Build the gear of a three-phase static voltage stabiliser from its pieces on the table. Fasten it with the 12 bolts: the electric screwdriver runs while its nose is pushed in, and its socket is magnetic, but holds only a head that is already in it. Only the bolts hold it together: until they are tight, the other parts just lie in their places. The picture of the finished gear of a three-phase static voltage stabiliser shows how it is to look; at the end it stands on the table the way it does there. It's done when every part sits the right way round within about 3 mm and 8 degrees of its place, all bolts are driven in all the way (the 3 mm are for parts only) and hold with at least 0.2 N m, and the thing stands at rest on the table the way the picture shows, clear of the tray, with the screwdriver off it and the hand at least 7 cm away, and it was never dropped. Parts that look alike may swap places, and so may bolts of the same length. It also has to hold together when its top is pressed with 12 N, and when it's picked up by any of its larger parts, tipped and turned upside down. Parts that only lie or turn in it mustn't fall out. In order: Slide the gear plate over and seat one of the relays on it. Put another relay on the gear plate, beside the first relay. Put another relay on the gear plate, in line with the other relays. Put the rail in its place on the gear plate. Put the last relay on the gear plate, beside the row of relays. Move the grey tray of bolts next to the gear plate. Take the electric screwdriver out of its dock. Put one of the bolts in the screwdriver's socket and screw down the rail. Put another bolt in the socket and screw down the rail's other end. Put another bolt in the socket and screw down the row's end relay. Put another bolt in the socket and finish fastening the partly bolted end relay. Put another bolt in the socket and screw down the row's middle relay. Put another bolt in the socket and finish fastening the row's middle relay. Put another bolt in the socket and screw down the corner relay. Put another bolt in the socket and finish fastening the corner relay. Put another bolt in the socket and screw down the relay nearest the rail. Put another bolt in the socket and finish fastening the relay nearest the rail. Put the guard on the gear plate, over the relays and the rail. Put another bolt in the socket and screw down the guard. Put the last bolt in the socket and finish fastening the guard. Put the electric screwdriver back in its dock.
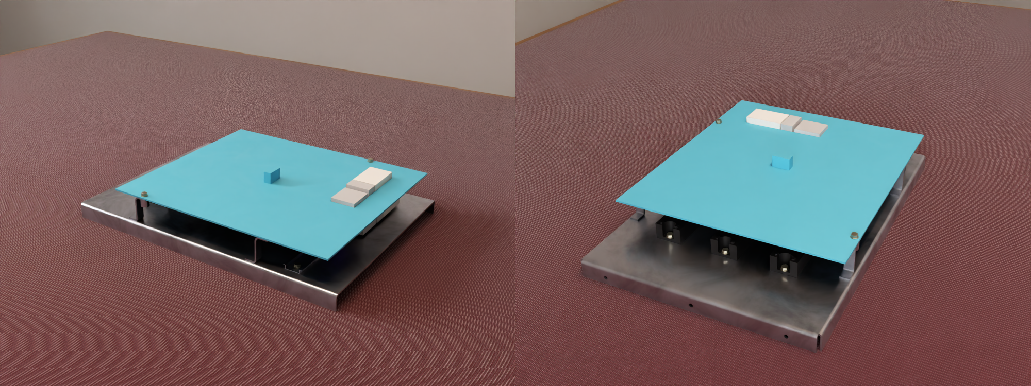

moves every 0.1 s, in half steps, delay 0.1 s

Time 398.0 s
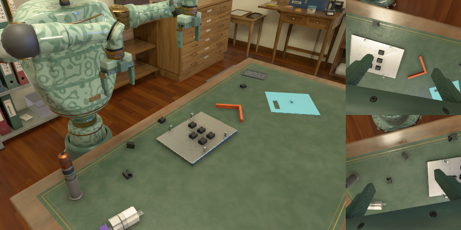C534 R452621469500600500567500574110e406555414 L520602540500600500567500574110e506577604

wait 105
B499498501
B493492503
L496498500 B485483507
B479475511
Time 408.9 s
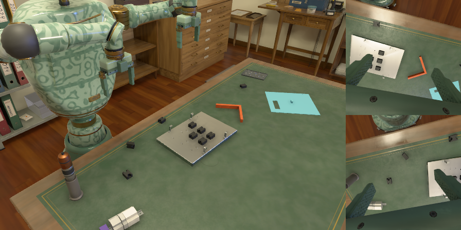C534 R450621469500600500566500575110e402555414 L518603540499600500566500575110e500577604

B474469514
R496498500 L498498500 B472467515
B473469514
B477473511
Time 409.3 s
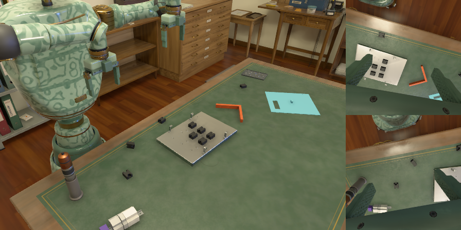C534 R434621469500600500563500578110e389555412 L498602543500600500563500578110e478577607

B484481508
B492491504
hold
hold
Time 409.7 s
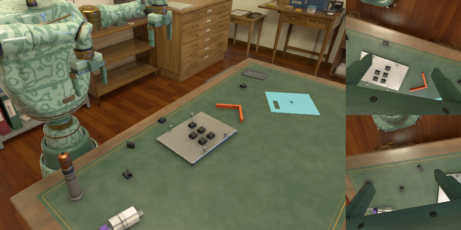C534 R426621469500600500562500579110e384555411 L489602544500600500562500579110e471577607

hold
hold
hold
hold
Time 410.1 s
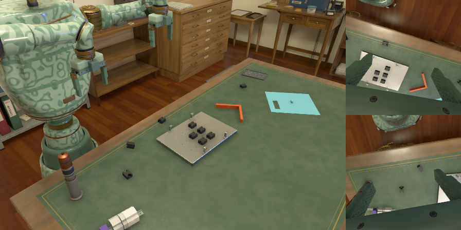C534 R426621469500600500562500579110e384555411 L489602544500600500562500579110e471577607

hold
hold
hold
hold
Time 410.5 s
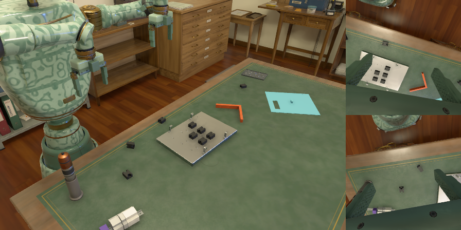C534 R427621469500600500562500579110e384555411 L489602544500600500562500579110e471577607

hold
hold
L500502498
L502506496
L504508494500502498500
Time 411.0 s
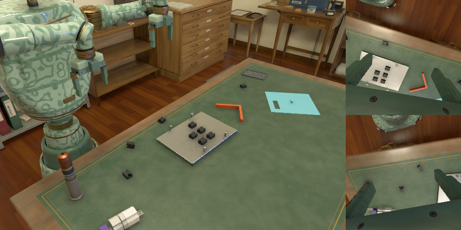C534 R427621469500600500562500579110e384555411 L490603544500600500562500579110e471578607

L505512492
L505518488498502498500e502500498
L509520485498504496500
L513522483498504494500
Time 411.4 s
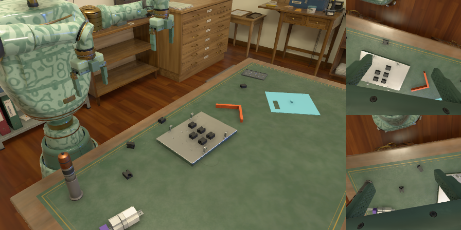C534 R427621469500600500562500579110e385555411 L492607541502600500563499577110e472578606

L516526479497506492500e502502496
L518530477497508490500
L520532476495510490500e504502494
L524538470495512488500
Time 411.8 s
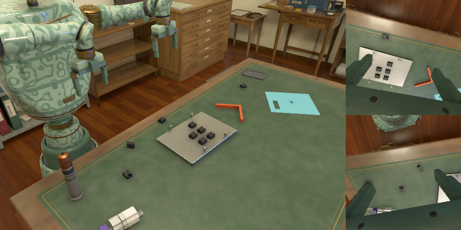C534 R426621469500600500562500579110e385555411 L496614536508600497568497574110e473579604

L531538466493516483500e504504494
L531538462494520479500
L533536461492524475500e504506494
L536538457492528473500
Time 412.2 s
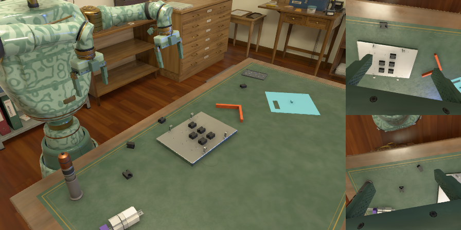C534 R426621469500600500562500579110e385556411 L503623528521597490577489563110e474581602

L540538453492534469500e503506492
L538536449493540465500
L534532447493546461500e505506492
L529530440495552459500
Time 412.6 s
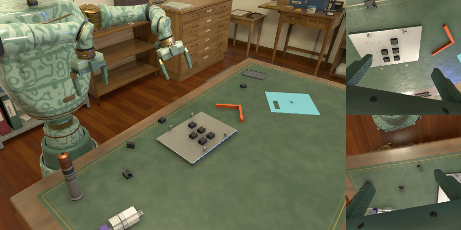C534 R426621469500600500562500579110e385555411 L511631517540589477587471539110e475582600

L523522434498558456500e505510490
L510516427496564454500
L497504415490566453500e505508488
L486492403484568453500
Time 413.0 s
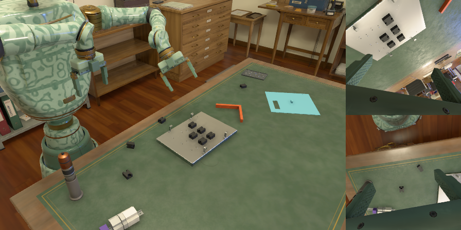C534 R426621469500600500562500579110e384555411 L514635500551572452582443501110e477585597

L472476393478570452500e507510485
L454452394472568454500
L440414399463566455500e507504487
L425390410457564458500e507498487
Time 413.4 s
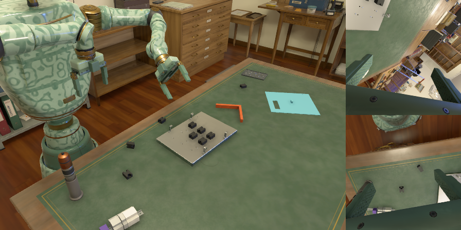C534 R427621469500600500562500579110e385555411 L505624477537541417551416481110e479587593

L408390424461566463500
L390406445469570463500
L380426466477572464500
L377452486485570463500e505498486
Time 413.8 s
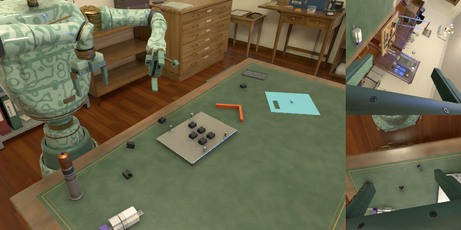C534 R427621469500600500562500579110e385555411 L482604464496514401516402485110e480585590

L379476504493570461500e505504486
L390504521505568462500e505502486
L407524533513562461500e505500484
L426542542519556459500e505498484
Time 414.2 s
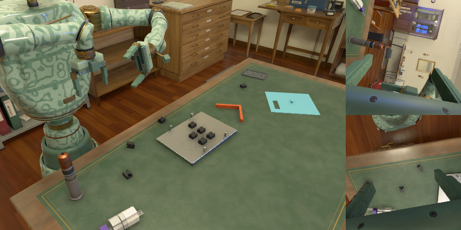C534 R427621469500600500562500579110e384555411 L459604468454523414479403485110e481585587

L446554548525552460500e505498484
L468560554529544458500e505496482
L490560555533536459500e505496486
L508558555535530461500e507496485
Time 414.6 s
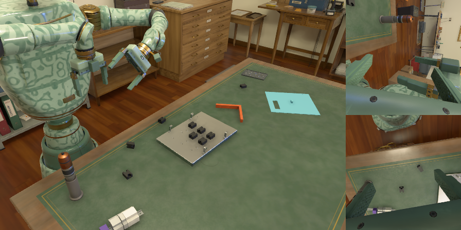C534 R427621469500600500562500579110e385555411 L451617479442555441444419480110e482585584

L524554552535522461500e505496484
L536546551537514461500e505496486
L544536548535508463500e505494486
L549530544533504465500e505496486
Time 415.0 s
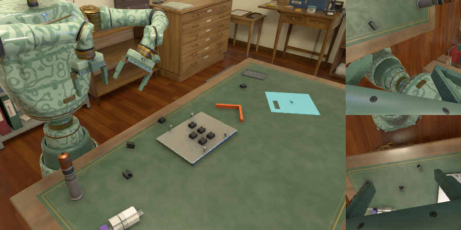C534 R427621469500600500562500579110e385555411 L458628490456583465422446470110e483584582

L549520540531500466500e503494486
L549512536528496470500e503494488
L545506534526494472500e503496488
L542502529522492476500
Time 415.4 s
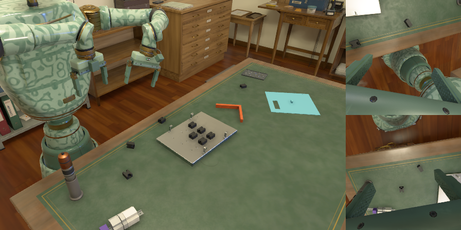C534 R426621469500600500562500579110e384555411 L469631498477596484413472460110e484583580

L538498523520490478500e503498490
L534496521516490479500
L529496518513490483500e502500494
L523494516511492487500
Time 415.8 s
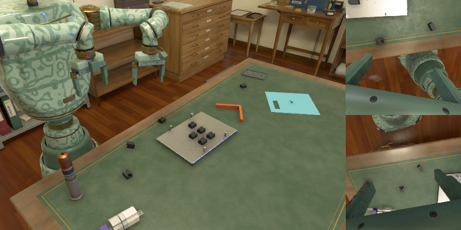C534 R427621469500600500562500579110e385555411 L477631503493600494413491451110e484583578

L517494513509494489500e502500494
L513496511507494491500
L507498507504496494500
hold
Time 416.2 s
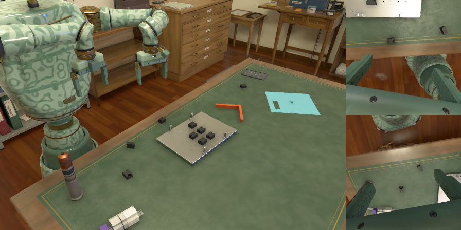C534 R427621469500600500562500579110e385555411 L480630505499600499415499447110e484582578

L500500502
hold
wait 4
R502500500500500498500
R508500499500498496500
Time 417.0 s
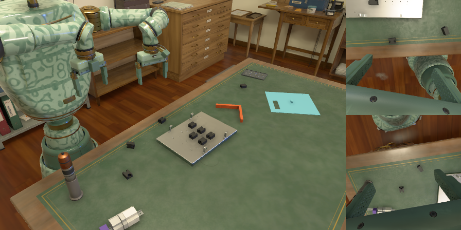C534 R427621469501600500562500579110e384555411 L480630505500600500415499447110e484582578

R514500495501498492500
R523500494501498488500e494498496
R529500492501496484500
R535498489500494480500e493500491
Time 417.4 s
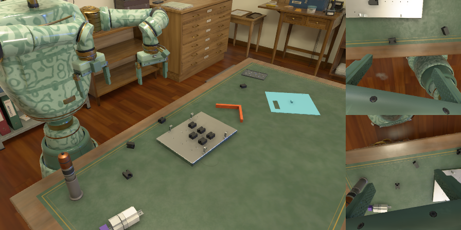C534 R432621467509600500560494580110e384556410 L480631505499600500415499447110e484583578

R541494487500492476500 Le498500498
R545494486500492472500e489502489
R552494482498490470500
R558482483497486466500e487500489 L502496498
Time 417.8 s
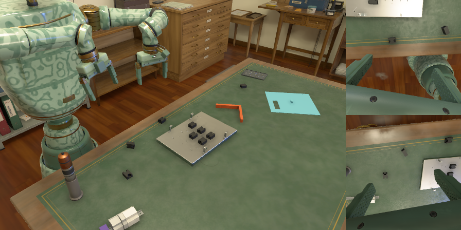C534 R442620464529596501552484584110e381557408 L481630505500600499415499447110e484582578

R560480483497484464500e485504487
R562472479493482459500e483504485
R564466479491480457500e481506482
R562458481490476455500e481506482
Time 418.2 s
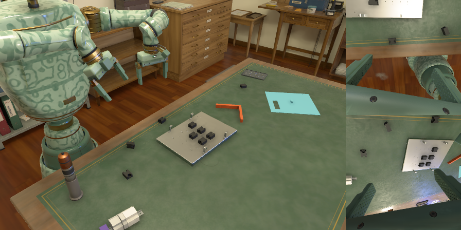C534 R456614459555583502533475591110e378557405 L481630505500600499415499447110e484583578

R558456483486474453500e479512482
R556446482482472450500e478510480 Le500498498
R549444486478468450500e476512480 L500500500502500500500
R539436491474464448500e474508480 Le498492500
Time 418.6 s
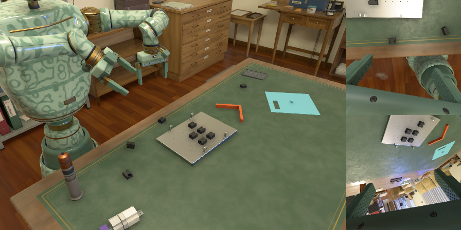C534 R469603456580560508504482598110e374559401 L481630505500600500415500447110e485583577

R529440494470462449500e474514480
R520434500464462449500e473512482 Le496494502
R508448505460462451500e474518480
R495446512456460450500 Le498496502
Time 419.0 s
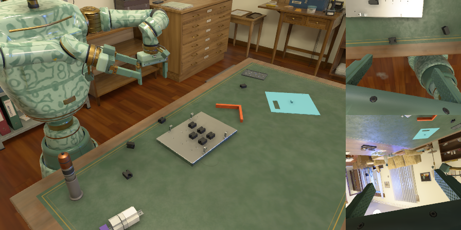C534 R473589455593530521474514595110e368561397 L481630505500600500415500447110e485583577

R482458519452456454500
R472456530450452454500e469512483
R456468543449446456500
R444472552449440460500
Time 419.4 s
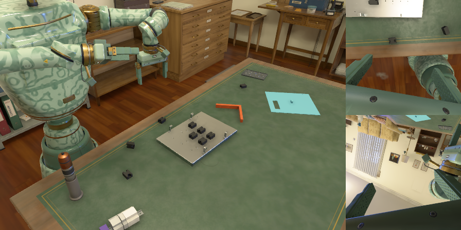C534 R467580462587512547456560567110e361564394 L480630505500600500415500447110e484583577

R434484549449440464500
R427500540446440468500e475510490
R422520524442444471500
R423538506440448477500e477512490
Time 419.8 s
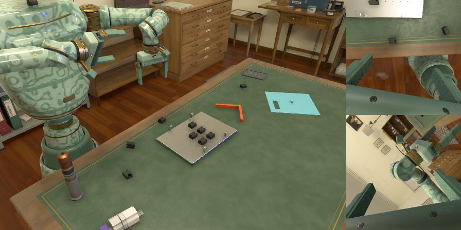C534 R451580471563520575456589513110e355564392 L481630505500600500415500447110e484582577

R429550488439452483500e479516490
R436558467439456487500e479510492
R438558451439460491500e478504494
R443560439440466495500e480506494
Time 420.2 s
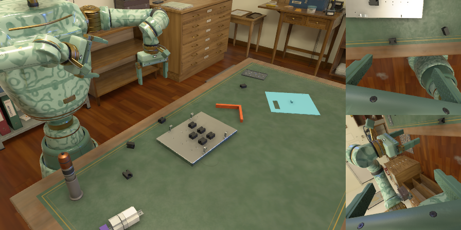C534 R437593464541551576471586458110e350567390 L481630505500600500415500447110e484583577

R448558426442470501500e480504494
R453554416443476505500e482502497
R455544410447482508500e480502496
R455536410451486510500e482502497
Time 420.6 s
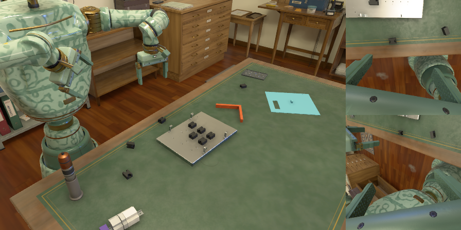C534 R426604446527580554481559422110e344568388 L481630505500600500415500447110e485583577

R459528410455490514500e486502499 Le498496502
R463518413459496515500e486500499
R460512421465500515500e486500499
R460510429469502516500e488504499
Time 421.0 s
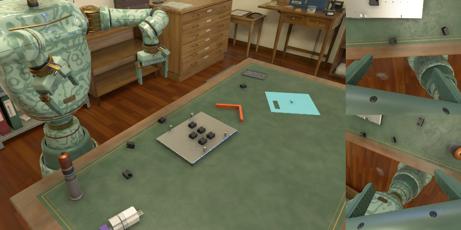C534 R417609427517595528480531407110e340569388 L480631505500600500415500447110e484583577

R463502435473502516500e490500499
R464498443477504514500e492502499
R468498451481506513500e492504499
R473494460483506511500e494498500
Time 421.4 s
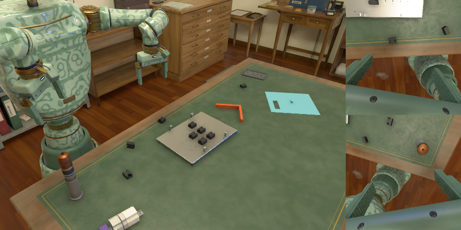C534 R409609413508599510475511404110e337570388 L481630505500600500415500447110e484583577

R474496470487506511500
R480494474489506509500e496500500
R484494481492506505500
R487498489496504506500
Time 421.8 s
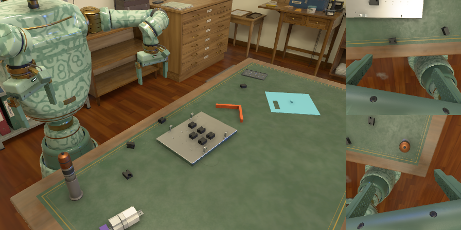C534 R405608407502600501470502405110e335569387 L481630505500600500415500447110e485583577

R493498493498502504500e502502500
R498498496
hold
hold
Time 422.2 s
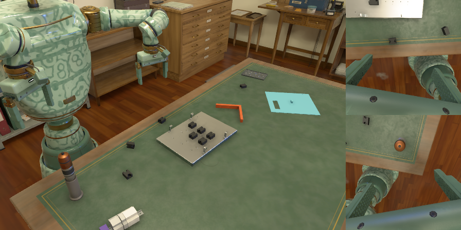C534 R404608406500600500469500405110e335570387 L481630505500600500415500447110e484583577

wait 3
R498498502
L498496502
Re504508498
R500498500 L500498500
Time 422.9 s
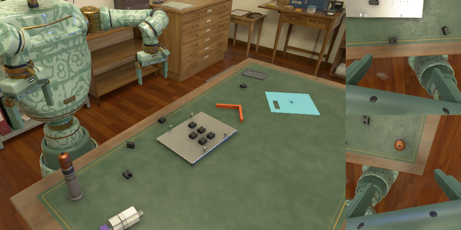C534 R403608406500600500469500405110e336570387 L480630505500600500415500447110e485584577

Re506514496 Le504512498
Re506516496 Le506514498
Re508520497 Le508520497
Re508518497 Le510522497
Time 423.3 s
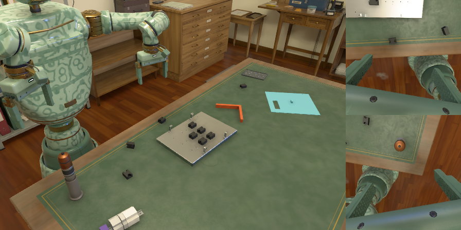C534 R403608406500600500469500405110e337574387 L480630505500600500415500447110e486587577

R500496500e508518497 Le510522495
Re510520497 Le510522495
R498498502e510518497 Le510520495
Re508518497 Le510520495
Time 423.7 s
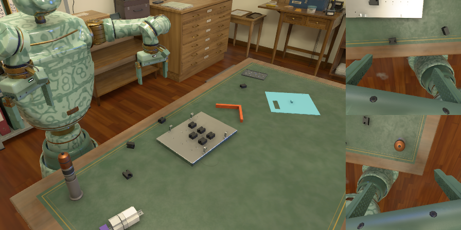C534 R404607406500600500469500405110e339578386 L481630505500600500415500447110e488592575

Le508520495
R500500500e508514499 Le508520495
L498500502
Re508512499 Le506514495
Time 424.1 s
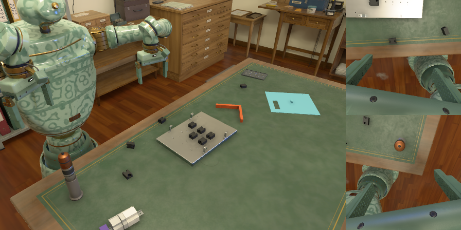C534 R403608406500600500469500405110e340581385 L480630505500600500415500447110e490596574

R500500502 L500500500
L500504500
hold
hold
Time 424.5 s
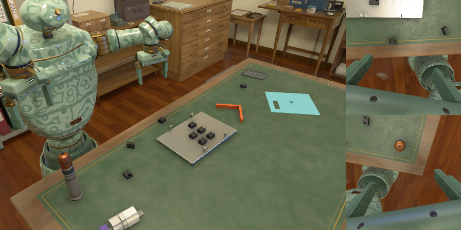C534 R404608406500600500469500405110e341582385 L481630505500600500415500447110e491597574

hold
L500500500
hold
hold
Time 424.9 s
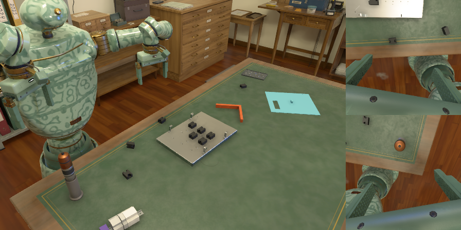C534 R404608406500600500469500405110e341582385 L480630505500600500415500447110e491597574

R498500500
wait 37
L498502498500502500492
L493510489500506500500
L484522479500512500475
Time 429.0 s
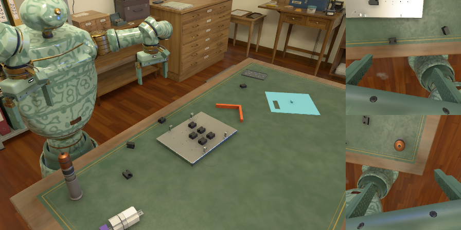C534 R404608406500600500469500405110e341582385 L480631505500600500414500448102e491598573

L473542462500524500500
L464556449500532500487
L458564444498536500500
L456564442498538500500
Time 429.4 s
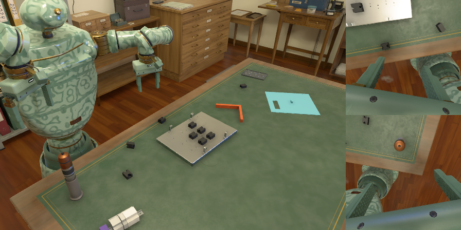C534 R404608406500600500469500405110e341582385 L474641496500600501406500466067e493603562

L455562440498538500500
L455562438500538500500
L459564438498536500500
L461564441498536502503
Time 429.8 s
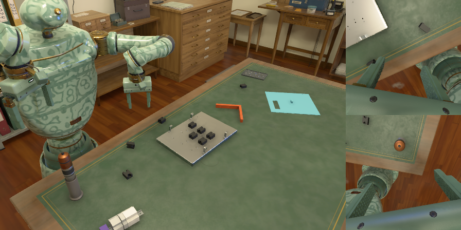C534 R404608406500600500469500405110e341582385 L464655482500600501400500494067e493610546

L464562445498536502500
L470556449498532500496
L479540460498524500500
L488524475498514500500
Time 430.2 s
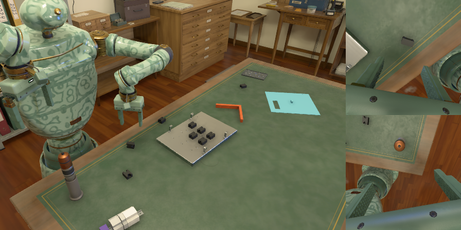C534 R404608406500600500469500405110e341582385 L457668471499600501402499519066e490616534

L495512490498506500500
hold
L500498500
hold
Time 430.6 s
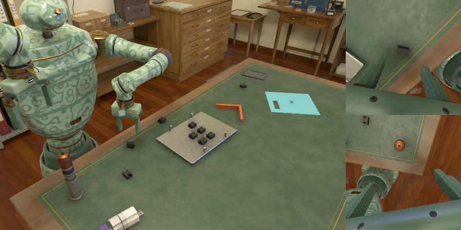C534 R404608406500600500469500405110e341582385 L456671468499600500403499524066e490617533

hold
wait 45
L500504500500500500496
L500512498
L500526496500500500490
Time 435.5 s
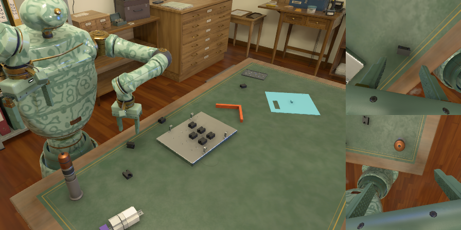C534 R403608406500600500469500405110e341582385 L456672468499600500403499523062e489618533

L500542494
L500552494500500498500
L498552494
L496548496e490534497
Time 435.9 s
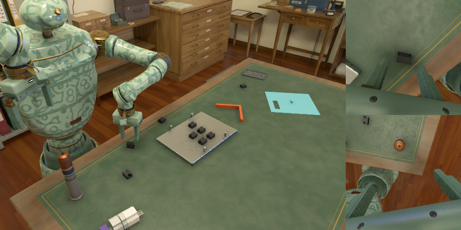C534 R404608406500600500469500405110e341582385 L456683467500600501403500523052e488623531

L496540498
L498530500500500500503
L500520502
L500510502500500500495
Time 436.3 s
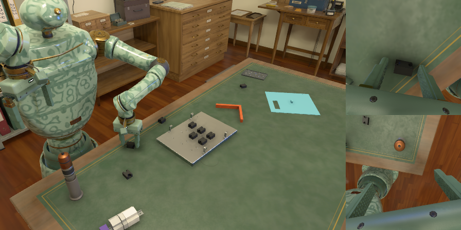C534 R404608406500600500469500405110e341582385 L456690466500600501403500523055e486628531

hold
L498500502
L498500502498500500460
L500500502498500500460
